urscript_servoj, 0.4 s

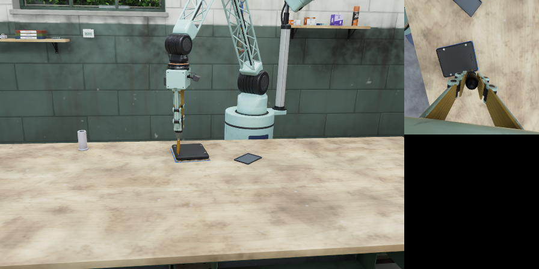R joints 54 27 114 0 40 63, 416 -541 168, -1 0 -100, 89 -45 -1, 32. Torso joints 11. Base. Camera 1873 -915 580, -91 30 -29, 31 95 2
servoj([0.9463, 0.4648, 1.9872, -0.0079, 0.6952, 1.0937])
rq_move(208)
set_torso([0.011])
set_base([0.000, 0.000, 0.0000])

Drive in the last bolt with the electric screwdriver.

servoj([0.9485, 0.4679, 1.9974, -0.0030, 0.6750, 1.0876])
rq_move(226)
set_base([0.000, 0.000, 0.0002])
